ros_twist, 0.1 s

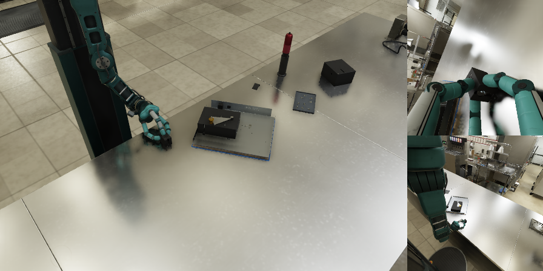R 352 66 35, 94 -6 -33, -33 4 -94, 22, tips 0 -10 151, 20 11 151, -22 13 151. Base. Camera 1175 -422 932, -55 47 -69, 66 75 0

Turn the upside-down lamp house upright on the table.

twist: {linear: {x: 0.000, y: 0.000, z: 0.000}, angular: {x: 0.00, y: 0.00, z: 0.00}}
gripper: {position: 0.003}
thumb: {thumb_x: 0.000, thumb_y: -0.030, thumb_z: 0.010}
index: {index_x: 0.090, index_y: 0.060, index_z: 0.050}
middle: {middle_x: -0.100, middle_y: 0.070, middle_z: 0.050}
cmd_vel: {linear: {x: 0.000, y: 0.000}, angular: {z: 0.00}}
